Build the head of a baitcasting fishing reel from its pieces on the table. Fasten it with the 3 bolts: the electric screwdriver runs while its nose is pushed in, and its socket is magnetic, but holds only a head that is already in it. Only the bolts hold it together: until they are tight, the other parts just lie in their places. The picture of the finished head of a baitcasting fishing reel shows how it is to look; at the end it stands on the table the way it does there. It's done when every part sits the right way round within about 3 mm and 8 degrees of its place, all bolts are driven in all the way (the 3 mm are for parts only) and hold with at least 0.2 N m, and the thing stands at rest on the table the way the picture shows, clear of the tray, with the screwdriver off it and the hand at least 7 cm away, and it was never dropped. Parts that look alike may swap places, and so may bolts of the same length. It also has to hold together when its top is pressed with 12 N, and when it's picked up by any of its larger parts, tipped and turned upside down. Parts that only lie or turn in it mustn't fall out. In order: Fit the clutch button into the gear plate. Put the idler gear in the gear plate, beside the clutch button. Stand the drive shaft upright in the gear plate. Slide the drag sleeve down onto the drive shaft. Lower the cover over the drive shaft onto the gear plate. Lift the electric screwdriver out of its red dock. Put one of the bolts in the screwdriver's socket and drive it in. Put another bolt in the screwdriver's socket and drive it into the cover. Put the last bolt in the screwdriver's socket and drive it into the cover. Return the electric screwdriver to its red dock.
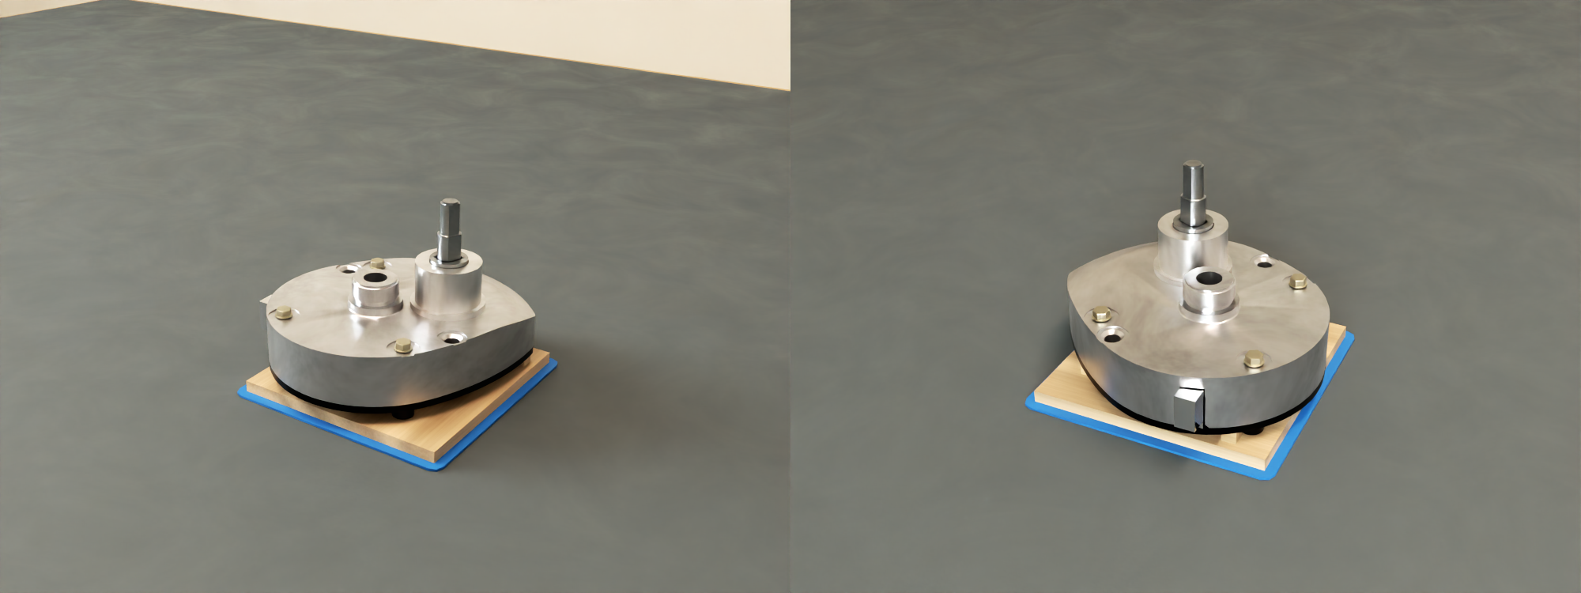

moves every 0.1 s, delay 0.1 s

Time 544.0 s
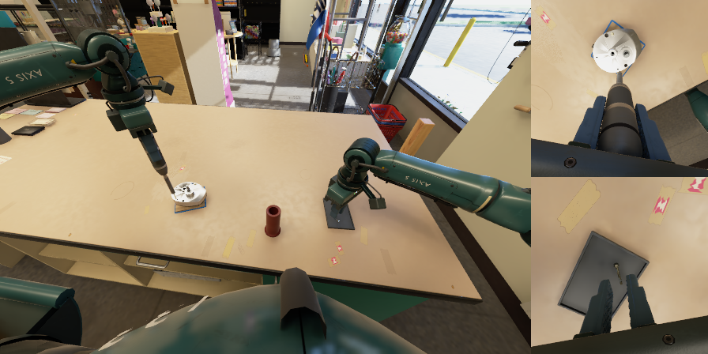C544 R554621338501600499420500441017e608561286 L431575350499600499560500420032e383528294

hold
hold
hold
hold
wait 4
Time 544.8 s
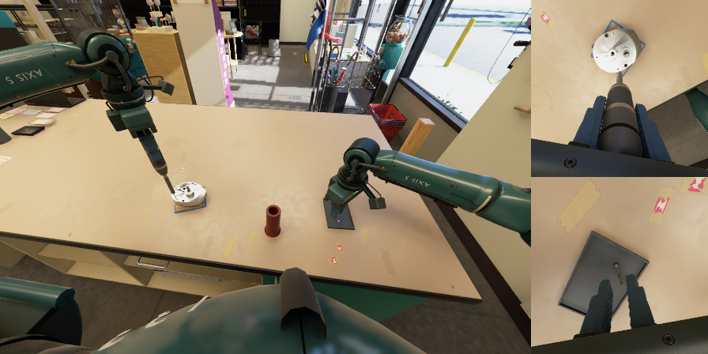C544 R554621338501600499419500441017e608561286 L431575350499600499560500420032e383528294

hold
hold
hold
hold
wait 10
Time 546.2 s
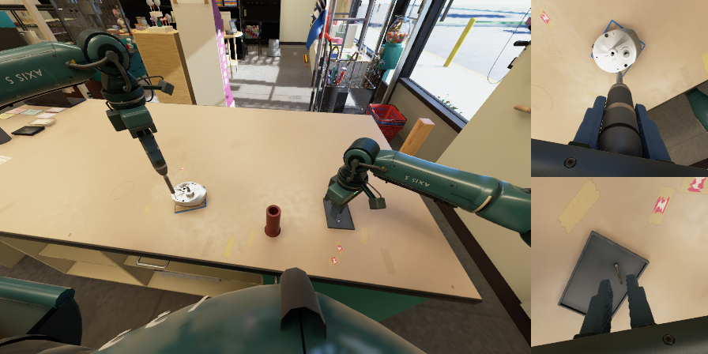C544 R554621338501600499419500441017e608561286 L431575350499600499560500420032e383528294

hold
hold
hold
hold
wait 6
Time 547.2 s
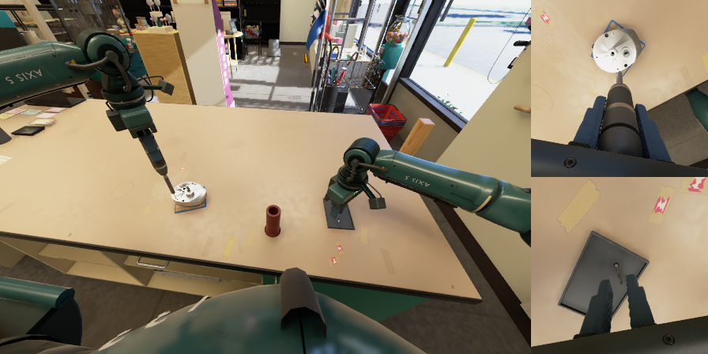C544 R554621338501600499419500441017e608561286 L431575350499600499560500420032e383528294

hold
hold
hold
hold
hold
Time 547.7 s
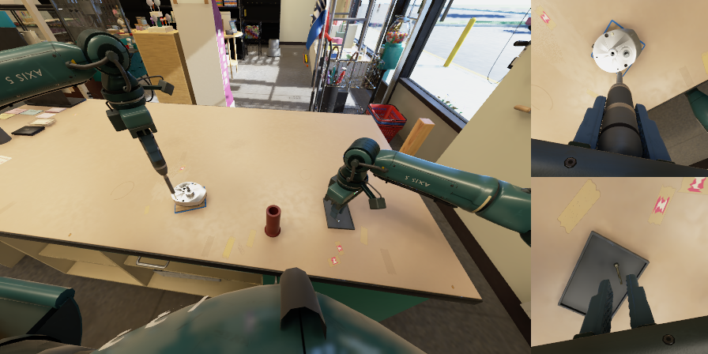C544 R554621338501600499419500441017e608561286 L431575350499600499560500420032e383528294

hold
hold
hold
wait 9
L500500501
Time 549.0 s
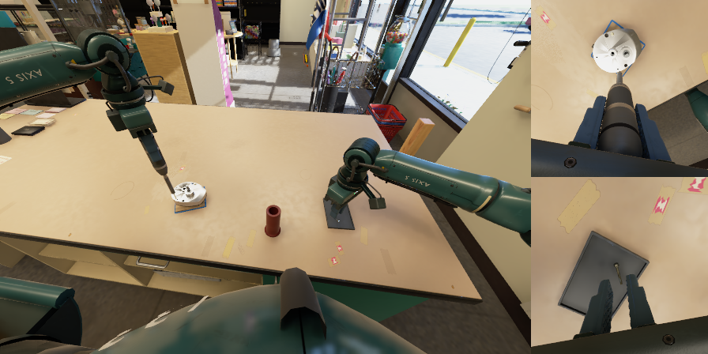C544 R554621338501600499419500441017e608561286 L431575350499600499560500420032e383528294

L500501502
L500503502
L499503502
L499502502
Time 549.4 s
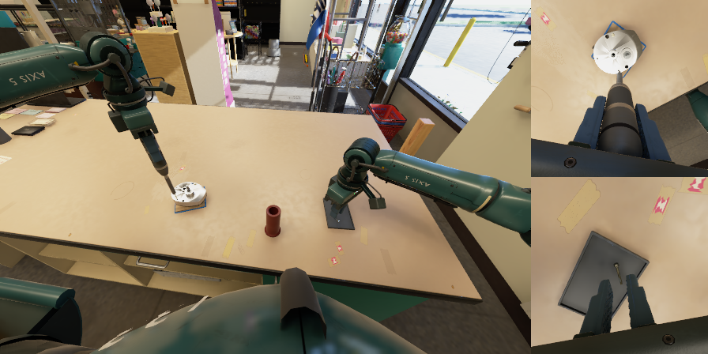C544 R554621338501600499419500441017e608561286 L431576350499600499560500420032e383528294

L499502501
L500502500
L500502499
L500503500
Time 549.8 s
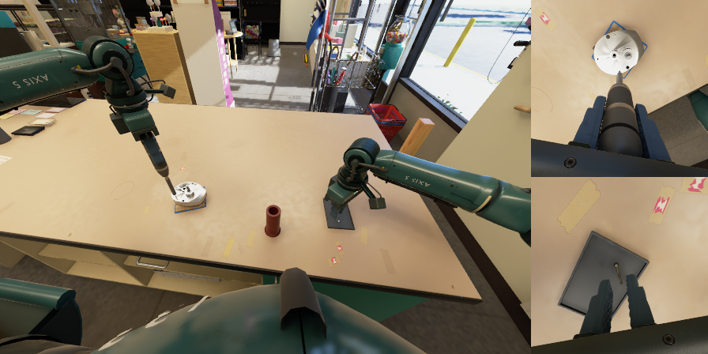C544 R554621338501600499420500441017e608561286 L430577351499600498560499420032e383528294

L500504500
L500504500
L500504500
L501504500
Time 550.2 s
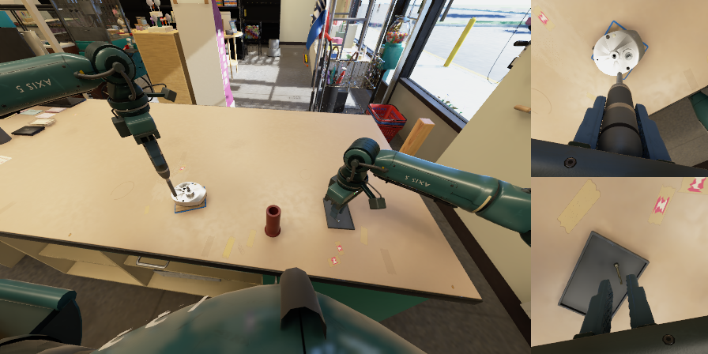C544 R554621338501600499420500441017e608561286 L430579351499600499560500420032e383529294

L501505500
L501505500
L500504499
L500502499
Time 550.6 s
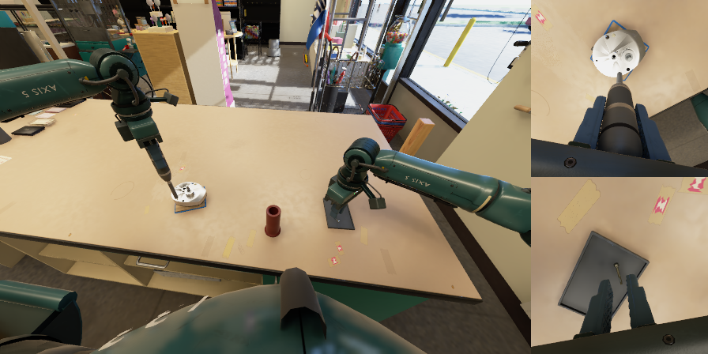C544 R554621338501600499419500441017e608561286 L430582351499600498560500420032e383530294

L500499500
hold
hold
hold
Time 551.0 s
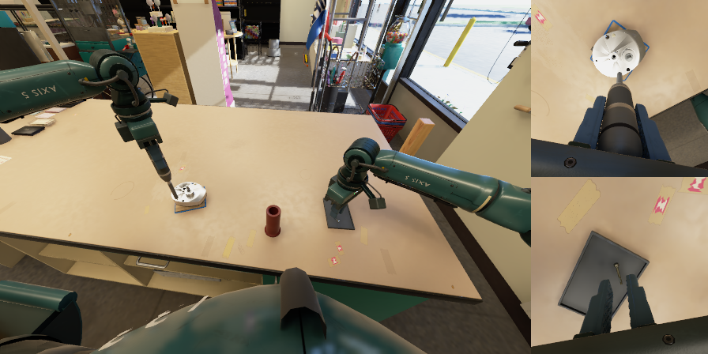C544 R554621338501600499420500441017e608561286 L430582351499600499560500420032e383530294

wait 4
L500501500
L500503500
L500506500
hold
L500505500
hold
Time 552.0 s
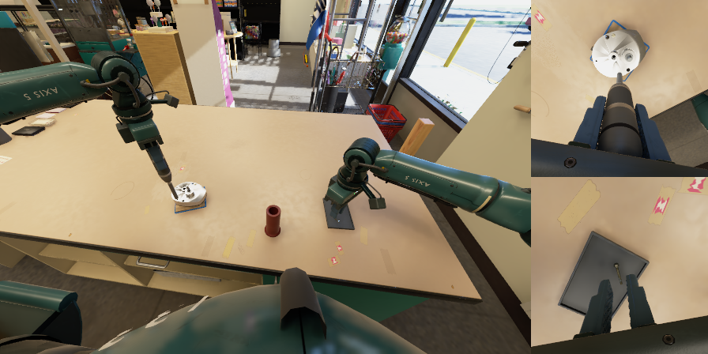C544 R554621338501600499419500441017e608561286 L430582351499600499560500420032e383530295

L500505500
L500506500
hold
hold
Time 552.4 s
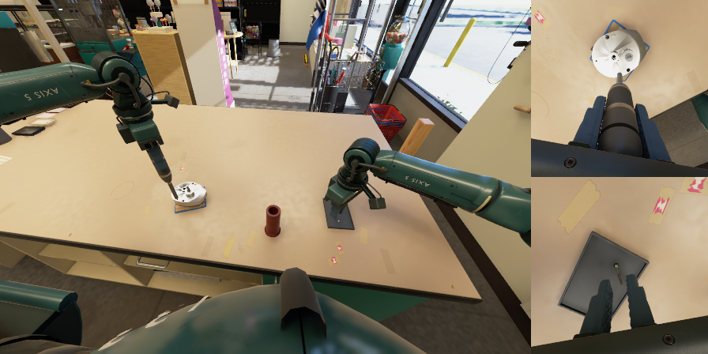C544 R554621338501600499419500441017e608561286 L430583351498600499560500420032e383530295

hold
L500506500
hold
hold
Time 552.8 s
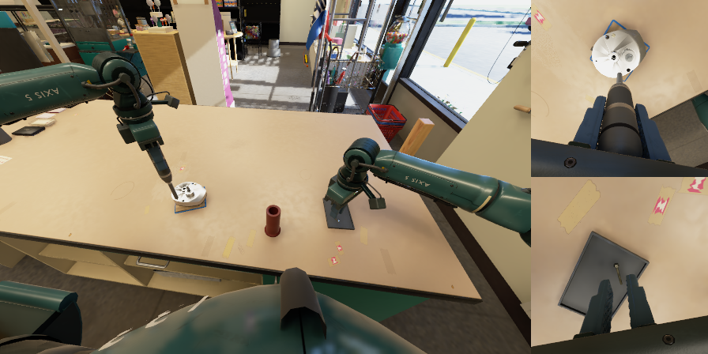C544 R554621338501600499420500441017e608561286 L430583351498600499560500420032e383530295

L500506500
hold
hold
L500506500
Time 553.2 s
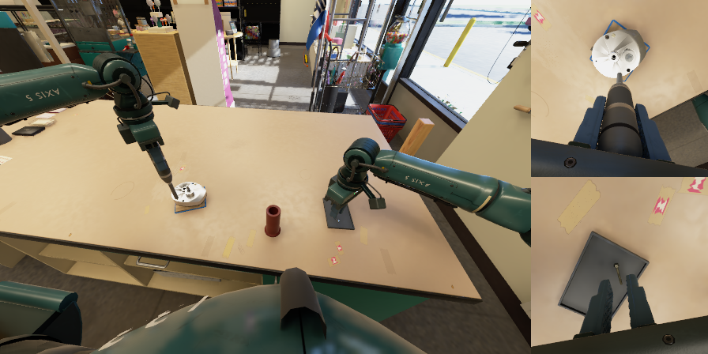C544 R554621338501600499419500441017e608561286 L430583351498600499560500420032e383530295

hold
hold
L500506500
hold
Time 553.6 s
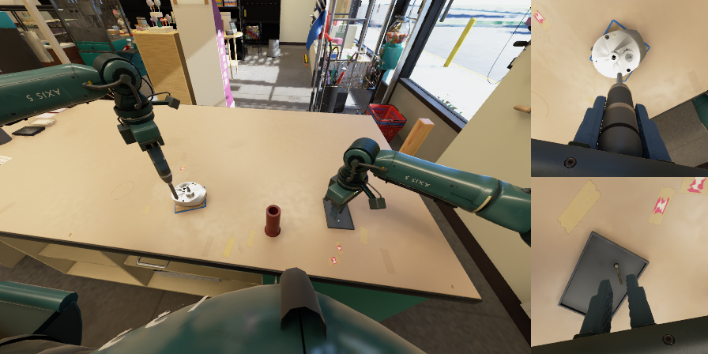C544 R554621338501600499420500441017e608561286 L430583351498600499560500420032e383530295

L500507500
hold
L500506500
hold
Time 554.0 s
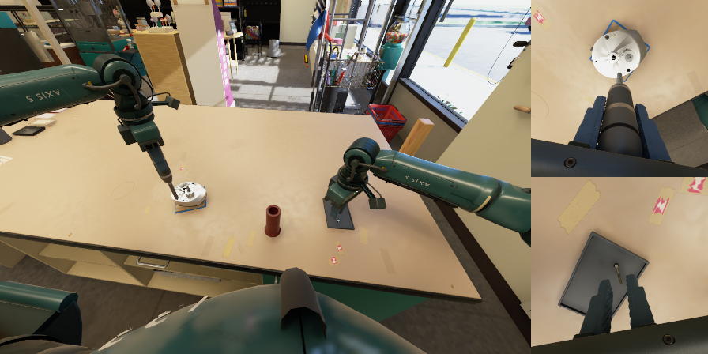C544 R554621338501600499419500441017e608561286 L430583351498600499560500420032e383531295

hold
hold
L499506500
hold
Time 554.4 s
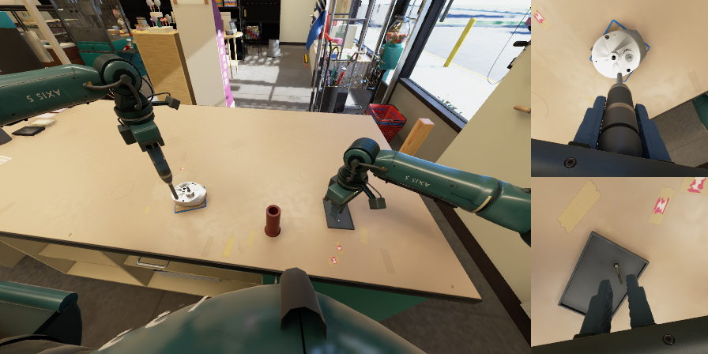C544 R554621338501600499419500441017e608561286 L430583351498600499560500420032e383531295

L500506500
L500507500
hold
L500506500
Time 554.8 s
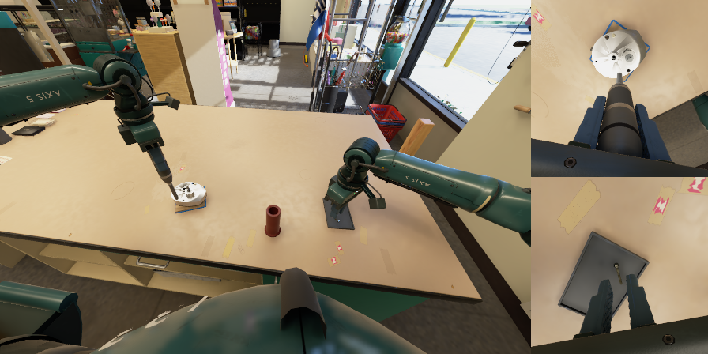C544 R554621338501600499420500441017e608561286 L430584351498600499560500420032e383531295

hold
hold
hold
L500506500
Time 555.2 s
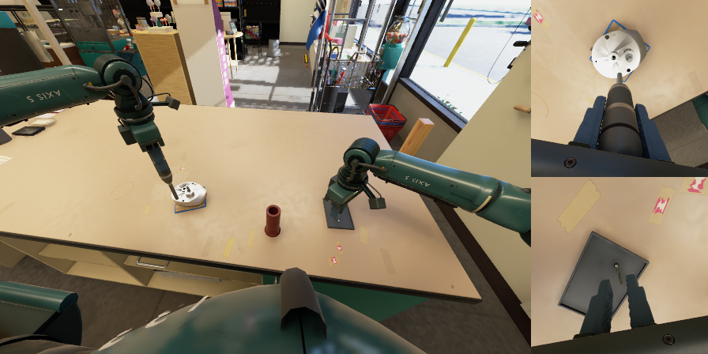C544 R554621338501600499419500441017e608561286 L430584351498600499560500420032e383531295

hold
hold
L500506500
hold
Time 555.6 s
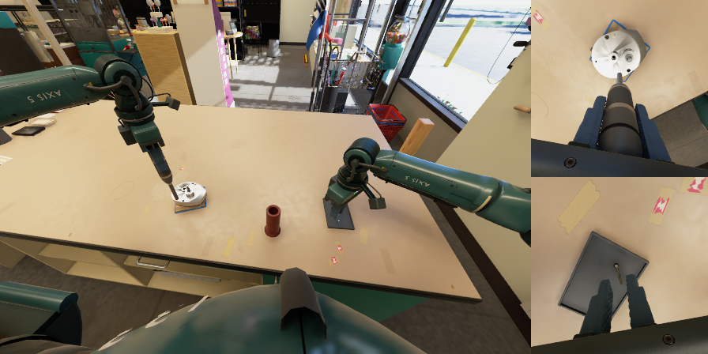C544 R554621338501600499420500441017e608561286 L430584351498600499560500420032e383531295

L500507500
hold
L500506500
hold
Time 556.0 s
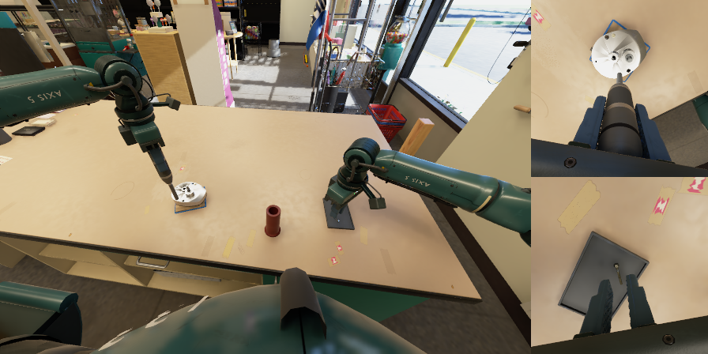C544 R554621338501600499419500441017e608561286 L430584351498600499560500420032e383531295

hold
hold
L500506500
L500506500
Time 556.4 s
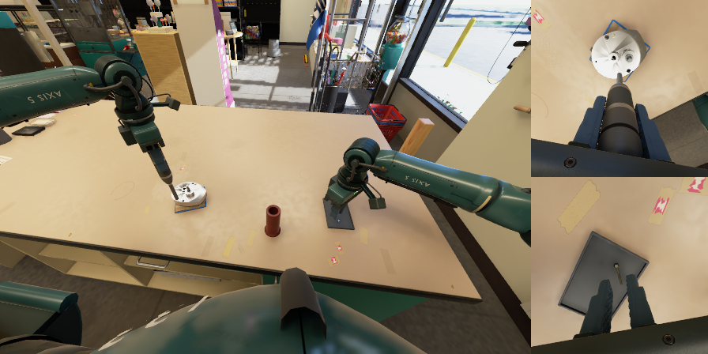C544 R554621338501600499419500441017e608561286 L430584351498600499560500420032e383531295

hold
hold
L500506500
hold
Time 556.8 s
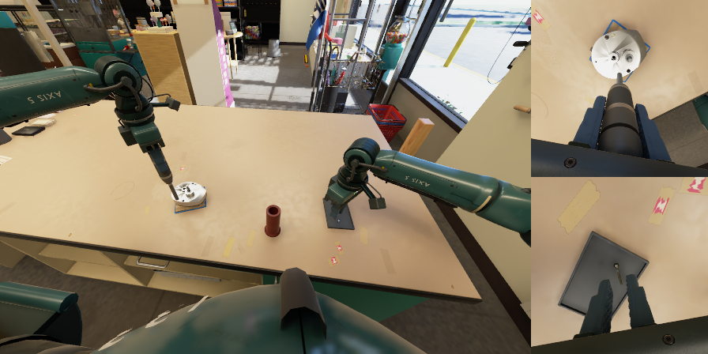C544 R554621338501600499420500441017e608561286 L430584351498600499560500420032e383531295

hold
L500506500
L500507500
hold
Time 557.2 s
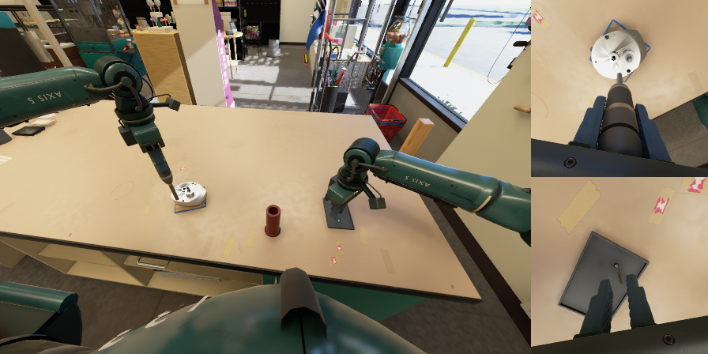C544 R554621338501600499419500441017e608561286 L430584351498600499560500420032e383531295

hold
L500506500
hold
hold
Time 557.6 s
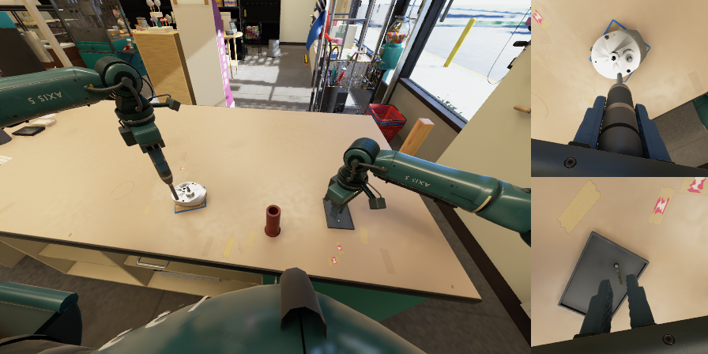C544 R554621338501600499419500441017e608561286 L430584351498600499560500420032e383531295

hold
hold
L500506500
hold
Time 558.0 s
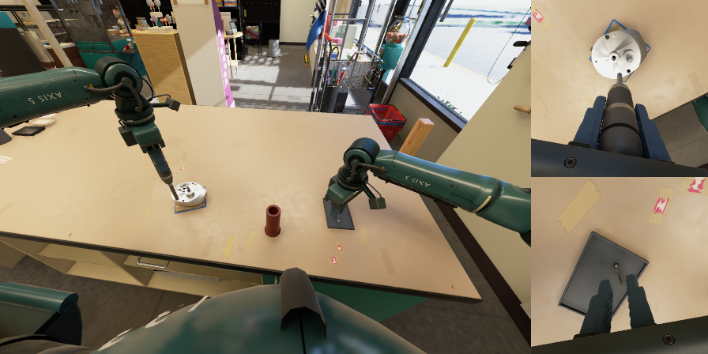C544 R554621338501600499419500441017e608561286 L430585351498600499560500420032e383531295

hold
hold
hold
hold
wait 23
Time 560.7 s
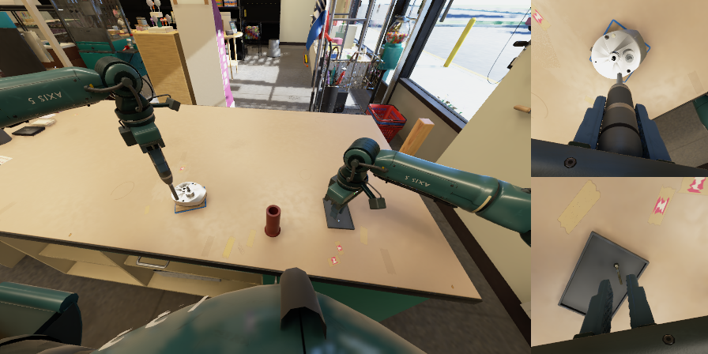C544 R554621338501600499419500441017e608561286 L430585351498600499560500420032e383531295

hold
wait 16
L500505500
L500503499
L500500499
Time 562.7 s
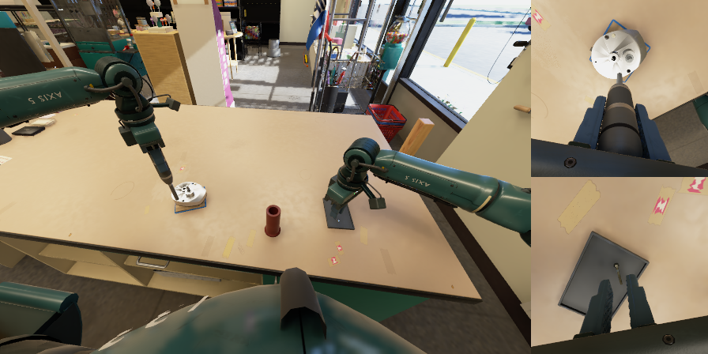C544 R554621338501600499419500441017e608561286 L430584351498600499560500420032e383531295

L500496498
L502491496
L507484491
L512478484
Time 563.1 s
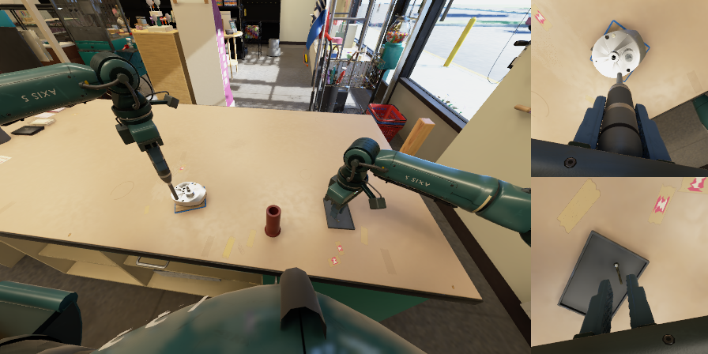C544 R554621337501600499420500441017e608561286 L431582350499600499560500420032e383531294

L518478480
L523479477
L530478477
L535477479
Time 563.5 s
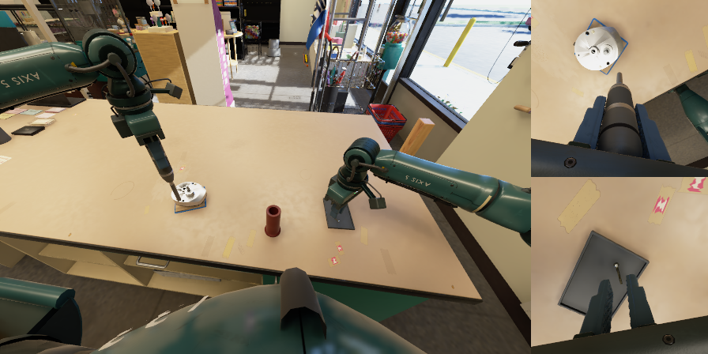C544 R554621338501600499420500441017e608561286 L440573341499600499560500420032e383528293

L538477485e518482515
L540476493
L541475502
L541475508
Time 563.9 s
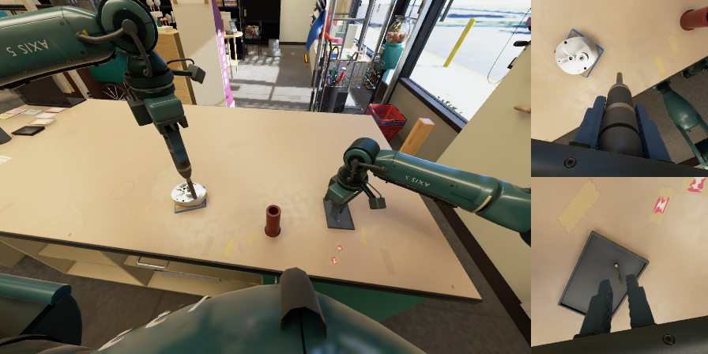C544 R554621338501600499419500441017e608561286 L456563336499600499560500420032e390521300

L539477513
L536480519
L531484521e533487515
L524487520
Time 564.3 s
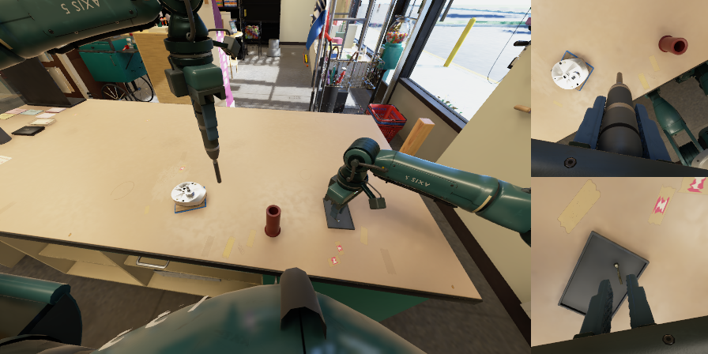C544 R554621338501600499419500441017e608561286 L472553342499600498560499420032e406514309

L516491515
L510495509
L505497505
hold
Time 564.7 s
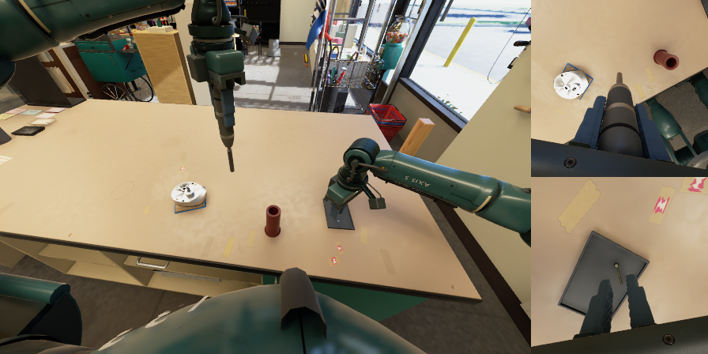C544 R554621338501600499420500441017e608561286 L479550348499600499560500420032e415511313

hold
hold
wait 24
R500500500500500500493
R500501500
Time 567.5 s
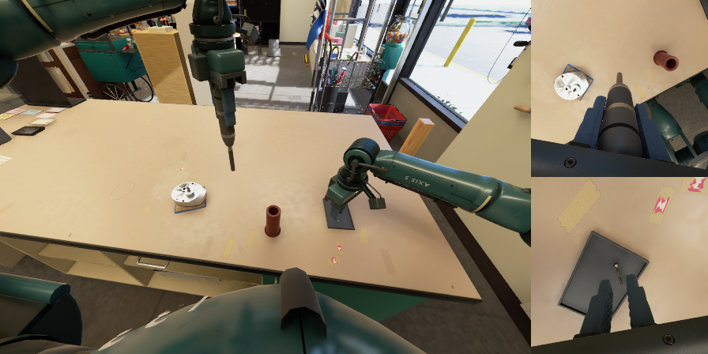C544 R554621338501600499420500441017e608561286 L479550348499600499560500420032e416511313

R500503500500500500494
R500505500
R500505500
R500505500
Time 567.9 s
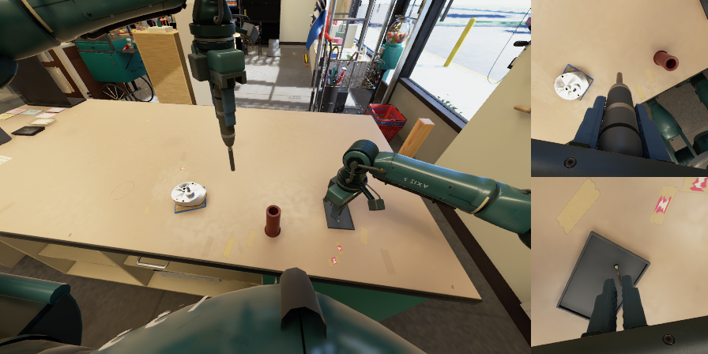C544 R554622338501600499419500441008e608561286 L479550348499600499560500420032e416511313

R500506500
R500506500
R500505500
R500505500
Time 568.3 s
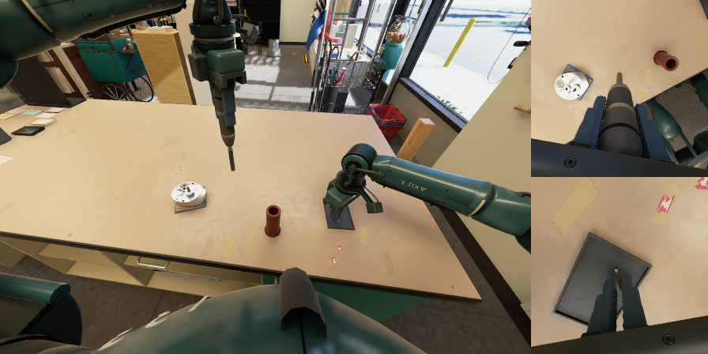C544 R554625338501600499419500441008e607562286 L479550348499600499560500420032e416511313

R500505500
R500505500
R500505500
R500504499
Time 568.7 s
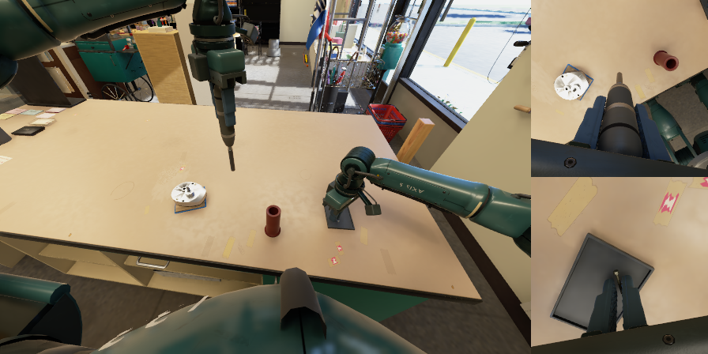C544 R554627338501600499419500441008e607563286 L479550348499600499560500420032e416511313

R500500500
hold
hold
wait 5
R500500499500500500497
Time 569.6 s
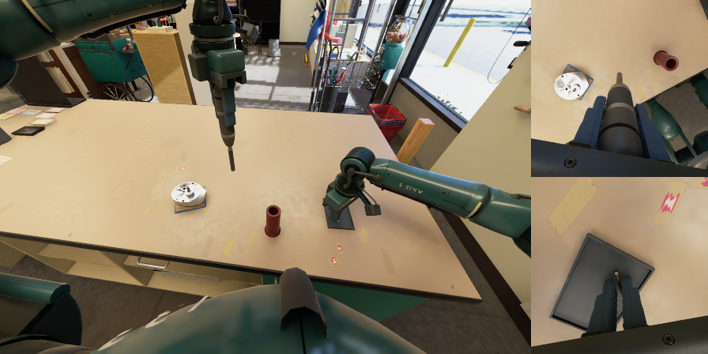C544 R554627338501600499419500441008e607564286 L479550348499600499560500420032e416511313

hold
hold
R500500500500500500497
hold
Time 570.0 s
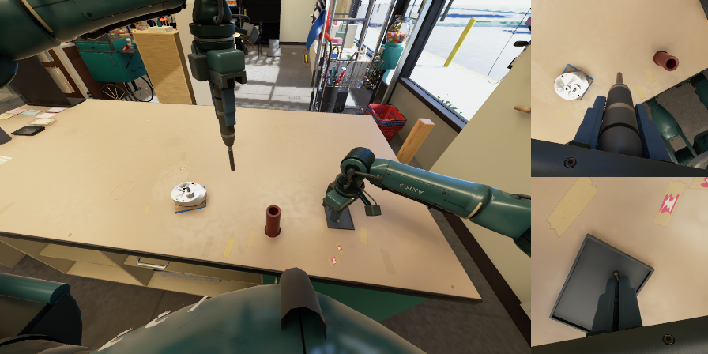C544 R554627338501600499419500441002e607564286 L479550348499600499560500420032e416511313

hold
R500500500500500500504
R500497500
R501492500
R501486501
R500481501
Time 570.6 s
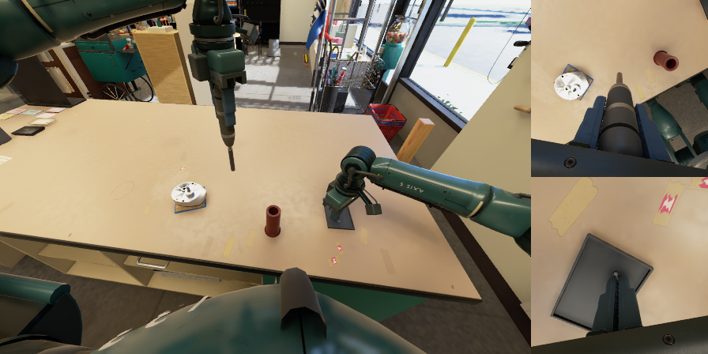C544 R554625337501600499420500441002e607563286 L479550348499600499560500420032e416511313

R500483501
R500488500
R500494499
R500497500
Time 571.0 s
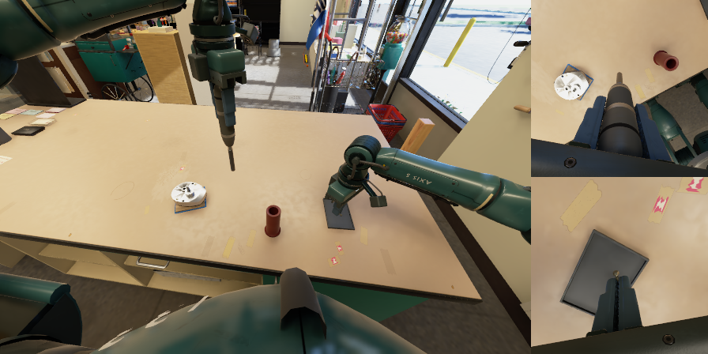C544 R554619338501600499420500441002e608560286 L479550348499600499560500420032e416511313

hold
hold
hold
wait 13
R497499500498501501500 L500498500
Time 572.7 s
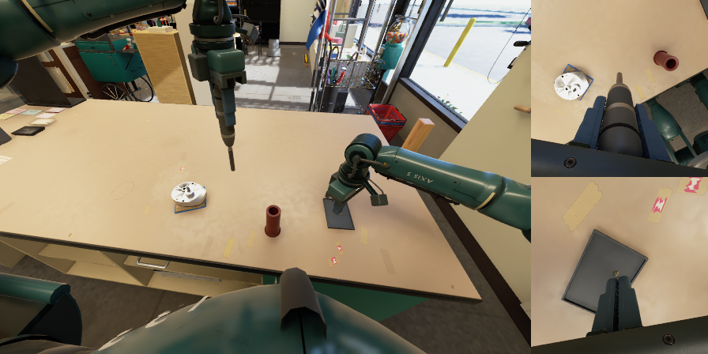C544 R554618338501600499419500441002e608560286 L479550348499600499560500420032e416511313

R494498500496504502500 L499497501
R489497500493508503500 L499496501
R484496500490511505500 L499496501
R479494500486514506500
